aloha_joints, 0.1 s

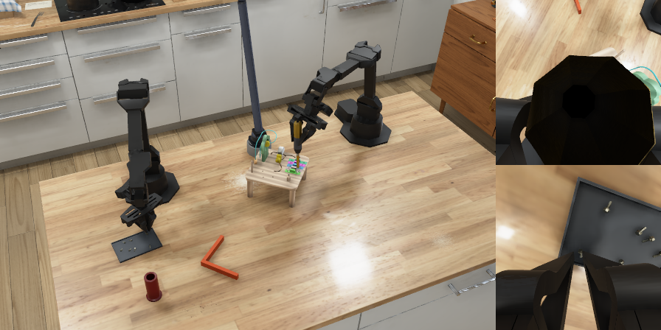R joints -17 -8 141 0 48 136, 287 -538 26, -1 0 -100, 46 -89 0, 10. L joints 60 13 73 6 70 -11, 295 17 244, 12 -41 -90, -94 -34 2, 28. Camera 1589 -671 1310, -73 28 -63, 37 93 -1
[1.054, 0.228, 1.271, 0.102, 1.215, -0.186, 0.42, -0.288, -0.135, 2.453, -0.003, 0.829, 2.376, 0.15]

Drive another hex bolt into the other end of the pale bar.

[1.054, 0.228, 1.270, 0.102, 1.215, -0.185, 0.34, -0.288, -0.135, 2.453, -0.003, 0.829, 2.376, 0.15]
